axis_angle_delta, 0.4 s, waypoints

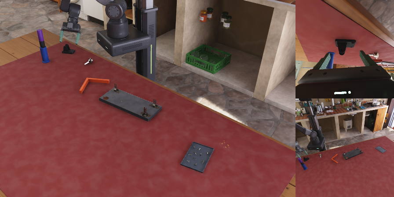R 374 -93 64, 47 54 -70, -80 59 -9, 96. Base. Camera 864 1816 971, -40 -70 -59, -87 50 0

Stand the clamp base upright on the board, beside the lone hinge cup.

position: 0.8 0.3 0.6; rotation: -0.72 -0.11 0.68 25.7; gripper: 8.2
base: 0.0 0.0 0.0
